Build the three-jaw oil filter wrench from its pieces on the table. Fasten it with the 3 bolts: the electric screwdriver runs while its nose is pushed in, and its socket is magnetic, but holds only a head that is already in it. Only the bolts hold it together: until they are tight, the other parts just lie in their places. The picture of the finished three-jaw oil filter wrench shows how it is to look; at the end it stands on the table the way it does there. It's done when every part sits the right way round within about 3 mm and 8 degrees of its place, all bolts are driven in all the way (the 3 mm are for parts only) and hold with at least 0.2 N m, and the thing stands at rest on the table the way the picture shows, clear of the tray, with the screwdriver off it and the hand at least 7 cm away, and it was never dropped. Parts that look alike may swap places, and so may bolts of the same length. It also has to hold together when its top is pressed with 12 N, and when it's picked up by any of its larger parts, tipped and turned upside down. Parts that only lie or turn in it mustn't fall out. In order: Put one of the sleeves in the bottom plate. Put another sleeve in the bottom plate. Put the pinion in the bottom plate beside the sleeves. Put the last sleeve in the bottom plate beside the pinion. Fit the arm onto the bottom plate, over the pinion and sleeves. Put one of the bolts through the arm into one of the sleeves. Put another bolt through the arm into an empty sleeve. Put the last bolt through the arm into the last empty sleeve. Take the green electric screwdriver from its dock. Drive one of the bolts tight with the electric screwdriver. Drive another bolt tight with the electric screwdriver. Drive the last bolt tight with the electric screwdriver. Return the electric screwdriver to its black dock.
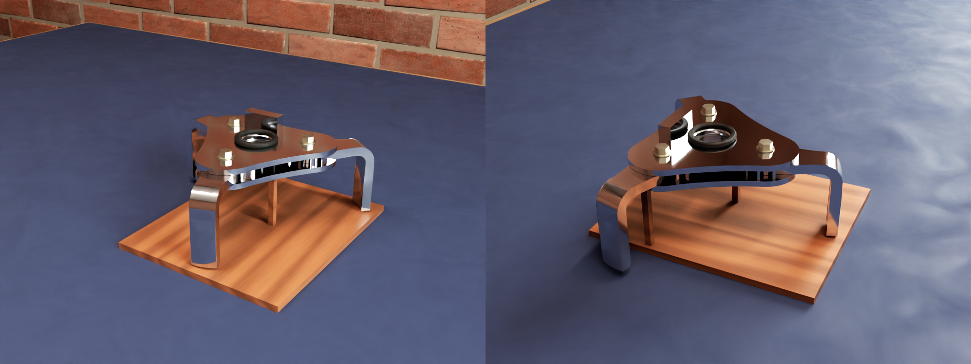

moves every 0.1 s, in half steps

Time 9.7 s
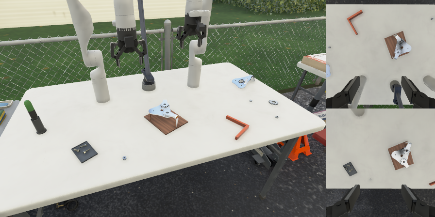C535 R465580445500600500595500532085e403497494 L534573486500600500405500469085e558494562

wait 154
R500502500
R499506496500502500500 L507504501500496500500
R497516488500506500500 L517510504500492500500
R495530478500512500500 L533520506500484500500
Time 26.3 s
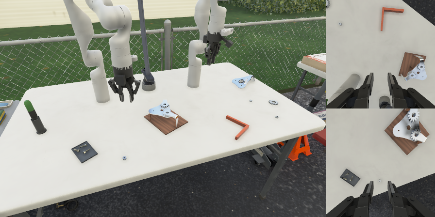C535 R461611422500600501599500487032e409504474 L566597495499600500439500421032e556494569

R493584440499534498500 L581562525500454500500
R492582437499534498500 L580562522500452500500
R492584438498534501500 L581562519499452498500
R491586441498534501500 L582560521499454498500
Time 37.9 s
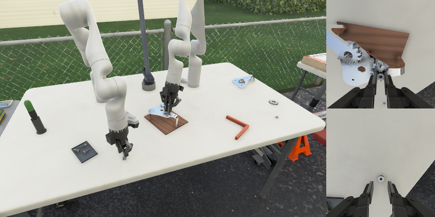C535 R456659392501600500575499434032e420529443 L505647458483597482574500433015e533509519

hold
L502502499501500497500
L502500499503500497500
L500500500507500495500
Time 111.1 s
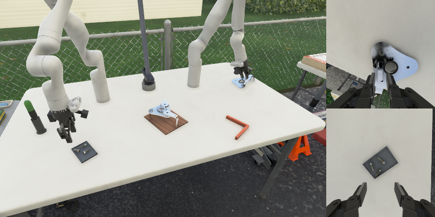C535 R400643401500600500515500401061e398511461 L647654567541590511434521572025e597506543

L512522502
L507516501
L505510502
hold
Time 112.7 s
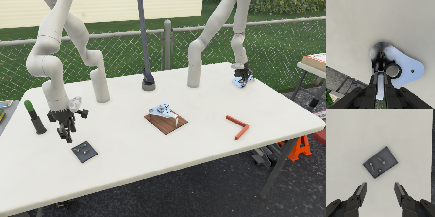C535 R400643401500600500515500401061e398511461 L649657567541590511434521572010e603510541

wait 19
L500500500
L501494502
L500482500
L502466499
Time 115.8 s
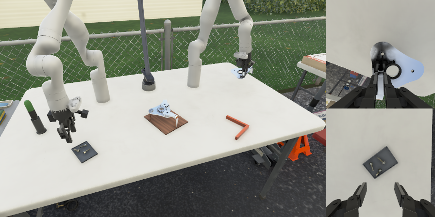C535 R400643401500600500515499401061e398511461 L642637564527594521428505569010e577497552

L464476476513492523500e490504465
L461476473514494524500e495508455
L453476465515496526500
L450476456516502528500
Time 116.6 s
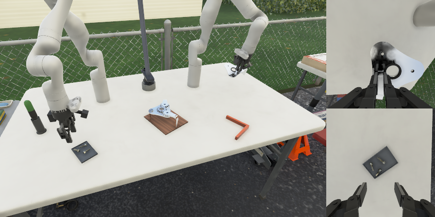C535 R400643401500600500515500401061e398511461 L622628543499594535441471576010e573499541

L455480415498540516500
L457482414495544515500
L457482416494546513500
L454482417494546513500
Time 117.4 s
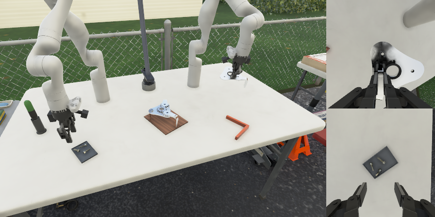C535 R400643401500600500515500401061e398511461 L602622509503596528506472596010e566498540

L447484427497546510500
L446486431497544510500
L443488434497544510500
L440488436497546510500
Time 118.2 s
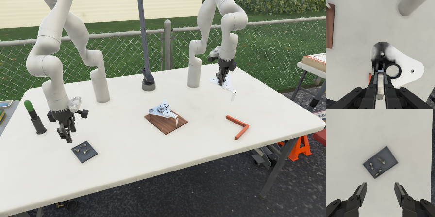C535 R400643401500600500515500401061e398511461 L576619484507598521569480570010e561500534

L432496459498544505500
L429496462498546505500
L423498464500546504500
L420498468500546504500
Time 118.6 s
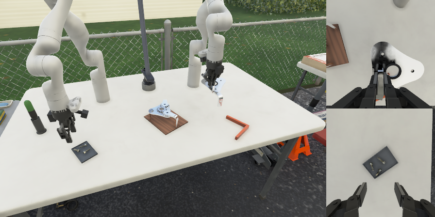C535 R400643401500600500515500401061e398511461 L560619477509598517589484543010e557501531

L419500470500546504500
L418500473500546504500
L414502479500546504500
L413500481499546503500
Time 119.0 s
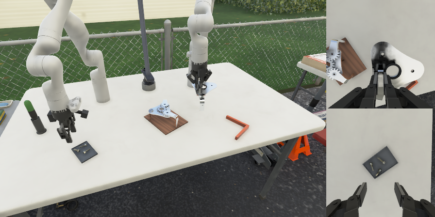C535 R400643401500600500515500401061e398511461 L543620472511599513599488510010e553503527

L412502484499546503500
L410504487501546502500
L410504491501546502500
L411506493501546502500
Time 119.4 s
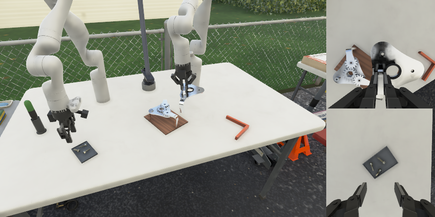C535 R400643401500600500515500401061e398511461 L524621470513599510597490476010e547505522

L407508494500546500500
L403508496500546500500
L402508498500546500500
L405512500502546499500
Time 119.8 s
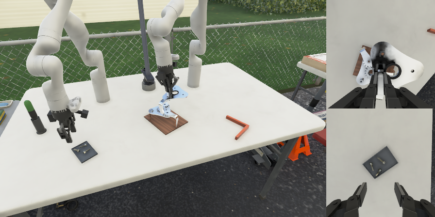C535 R400643401500600500515500401061e398511461 L504624469515599506583490445010e539509517

L412516501502542499500
L422518504502536499500
L440522501500528500500
L455528501500522500500
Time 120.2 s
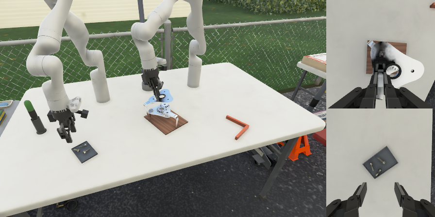C535 R400643401500600500515500401061e398511461 L489629470517598503566491426010e529515512

L474534500500512500500
L487538501
L497536499498502501500
L500530500
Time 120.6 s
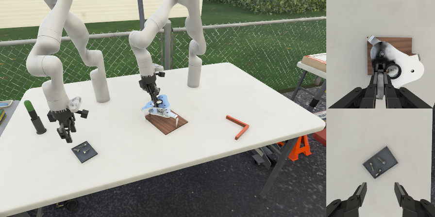C535 R400643401500600500515500401061e398511461 L487638470517599503563491423010e526518508

L499518498
L502510499
hold
hold
hold
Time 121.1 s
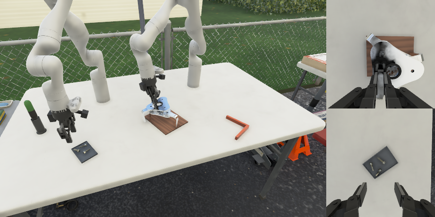C535 R400643401500600500515500401061e398511461 L487640470517599503563491423010e525519507

hold
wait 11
L500498500
L499500498499500498500
L499502498
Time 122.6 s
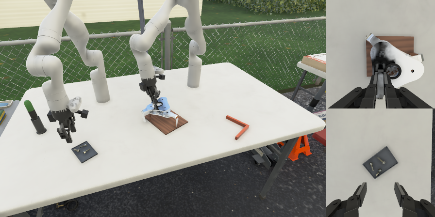C535 R400643401500600500515500401061e398511461 L487641469517599503563491423010e525520507

hold
L500500500
L500500500
L502502499
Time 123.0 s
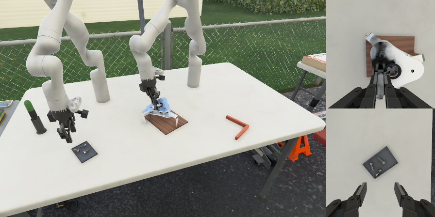C535 R400643401500600500515500401061e398511461 L487642469517598503563491423010e525520506

hold
L500500500
hold
L500498500
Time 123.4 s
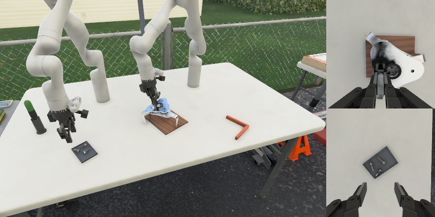C535 R400643401500600500515500401061e398511461 L487642469517598503563491423010e525520506

L502498499
hold
L502498499
L503498501499500503500
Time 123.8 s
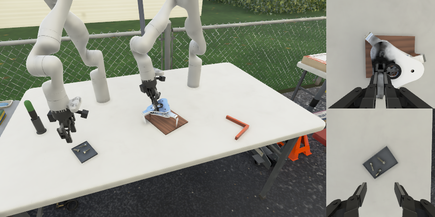C535 R400643401500600500515500401061e398511461 L487643469517599502563491423010e525520506

L504500500499500507500
L506500500497500510500
L504500500496500510500
L503500503496500512500
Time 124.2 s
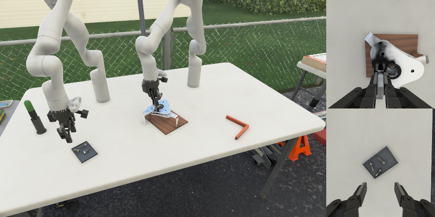C535 R400643401500600500515500401061e398511461 L488644470509600501563495423010e529518507

L505500502498500512500
L507502501497500510500
L504502500497500510500
L505502502499500507500
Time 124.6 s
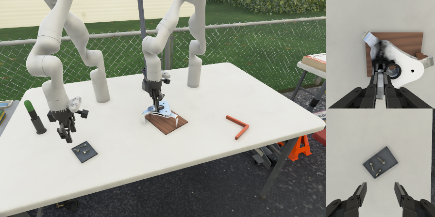C535 R400643401500600500515500401061e398511461 L489645470501600500564499423010e534516508

L506498500
L505496502
L504496500498500501500
hold
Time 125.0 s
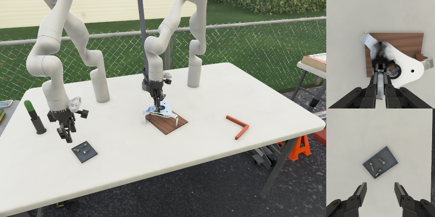C535 R400643401500600500515500401061e398511461 L491646470500600499564499423010e536515508

hold
hold
L500496500
hold
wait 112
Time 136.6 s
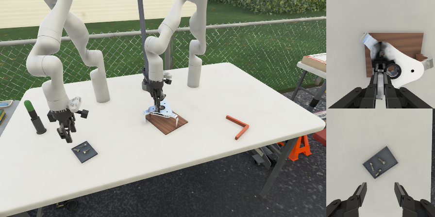C535 R400643401500600500515500401061e398511461 L491646470500600499564499423010e536515508

L500500500500500500514
L500500500500500500512
hold
hold
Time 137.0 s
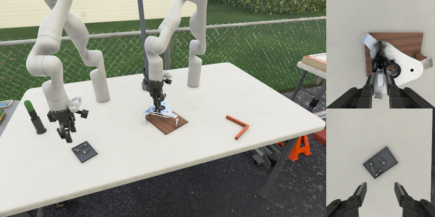C535 R400643401500600500515500401061e398511461 L491645470500600499564499423023e537515508

R500502500502498499500 L501500502
R502502499504496499500 L501496502
R503506497507490495500 L500490500
R507508495510482492500e484520472 L500484500
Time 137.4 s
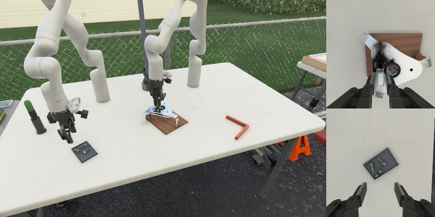C535 R401644400503600503520503402061e397512459 L491644470500600499564499423023e537515509

R506514493516472485469 L500476500500498500500
R508518493520464481500 L502470499501496502500
R507522491523460478500 L505468496503490501500
R511522491524456473500 L512470493504482505500
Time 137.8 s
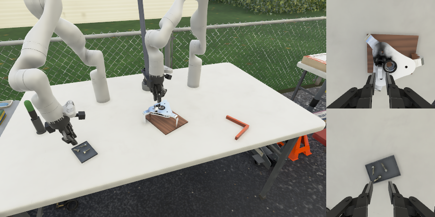C535 R403647399513597519546511412029e389521449 L491638470499600500568501426023e539513511

R509522490522456469500 L522474489505472507540
R511522489521456466500 L530478484508460510540
R511524489521458466500 L534480482511450511540
R511524491519462467500 L539482480513444512534
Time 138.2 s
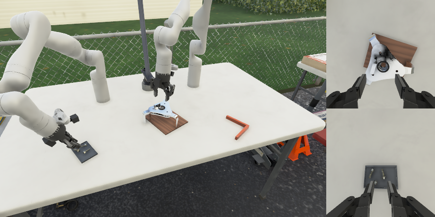C535 R405652397526588539574508433030e379538435 L497633466491600504587510451073e545511513

R508522493516470470500 L539484480514442514500
R506520493512476476500 L542484481516440513500
R505516496508484482500 L540482482517442510500
R504512499504490490500 L539482480521442509500
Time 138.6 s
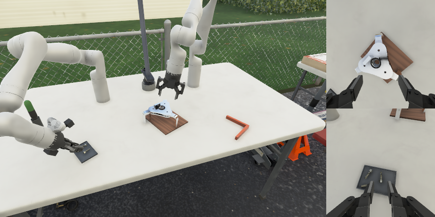C535 R406655396533580550584500446030e375554426 L505629462480598510598521493075e552510513

L539482478523442508500
R502502499 L539484480523444508500
L537484481525446507500
L539484478526446507500
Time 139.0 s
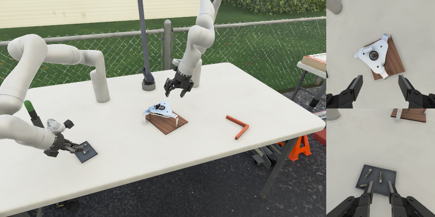C535 R407655396533580551584500446030e375556426 L513625457469594516590523537075e558512510

L539484480528446506500
L540484482530446505500
L538484482530448505500
L537484481530450505500
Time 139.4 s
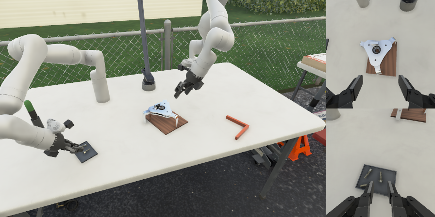C535 R407655396533580551584500446030e375556426 L521621453459589521567514573075e563515506

L534486482529456503500
L528488484525464503500
L518492491518476501500
L513496495511486500500
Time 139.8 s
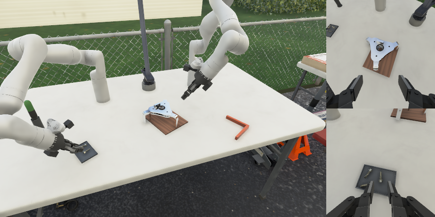C535 R407655396532580551584500446030e375556426 L527619450452584524547502588075e566519502

L504498499506492500500
L501500497
hold
hold
L500500500
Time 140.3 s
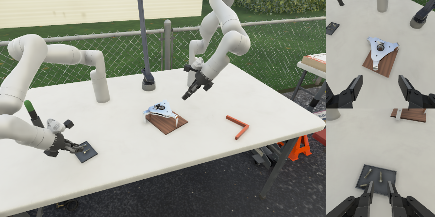C535 R407655396533580551584500446030e375556426 L527619449452584524545500589075e566520501

hold
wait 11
R501504502500500500488
R502508506
R506518510
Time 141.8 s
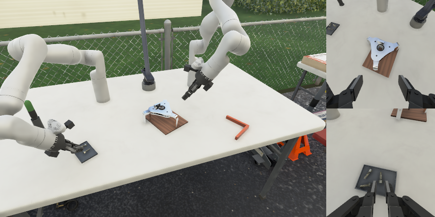C535 R407657397533580551584500446018e375556426 L527619449452584524545500589075e566519501

R510526515
R510530515e507500497
R509526516
R506520510
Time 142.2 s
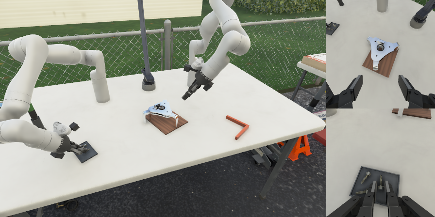C535 R409662400533580551584500446018e376556425 L527619449452584524545500589075e566519501

R501514504
R500510500
hold
R500504500
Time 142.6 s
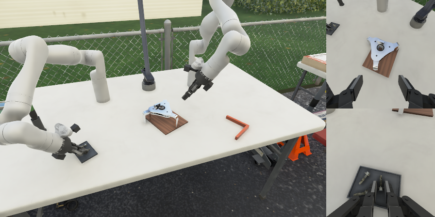C535 R409664400533580551584500446018e375557425 L527619449452584524545500589075e566519501

hold
R500502500500500500482
hold
hold
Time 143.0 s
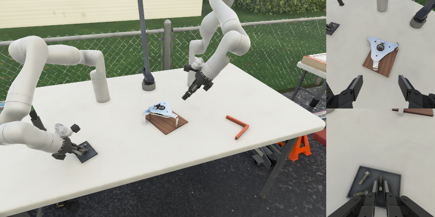C535 R409665400533580551584500446013e375557425 L527619449452584524545500589075e566519501

R500500500
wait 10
R500498500
R500494500
R502486499
R502480499
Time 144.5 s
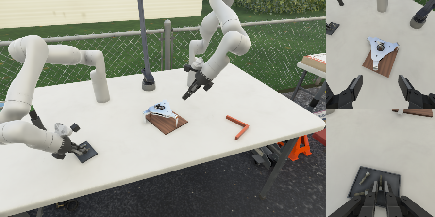C535 R409663400533580551584500446013e376556425 L527619449452584524545500589075e567519501

R503476501
R506472504501502502500
R510470509505510507500
R519470514507518512500
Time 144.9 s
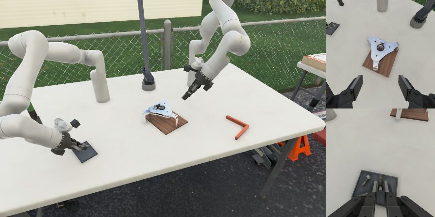C535 R410658401532580551583502444013e377552427 L527619449452584524545500589075e567519501

R529476523507528519500
R539478532510534524500
R545480538511540528500e556442527
R549482541512542530500
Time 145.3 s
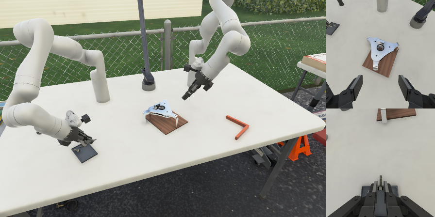C535 R418653407531582549565519427013e384542431 L527619449452584524545500589075e567520501

R549484541511544528500
R547486537513544527500
R547488535513544527500
R548488539511542528500
